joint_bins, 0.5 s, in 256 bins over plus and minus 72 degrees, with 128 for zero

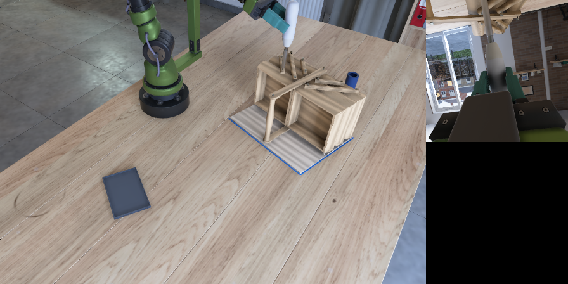R joints -31 -20 16 135 -89 46 -90, 337 162 1081, 92 -2 -40, 2 100 0, 33. Camera 708 -728 1533, -41 59 -69, 82 57 1

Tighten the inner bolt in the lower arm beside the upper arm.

129 129 127 127 127 127 128 0
